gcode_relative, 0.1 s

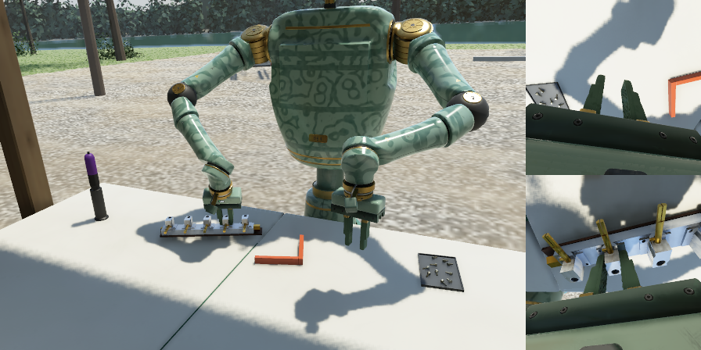R 338 -236 45, -31 -13 -94, 39 -92 0, 19. L 471 197 132, 0 0 -100, -19 -98 0, 26. Base. Camera 1300 366 618, -84 -41 -35, -42 91 -4

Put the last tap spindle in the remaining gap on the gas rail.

T1 G91 G1 X-0.3 Y0.1 Z-0.3 A0.0 B0.2 C0.0 S34.4
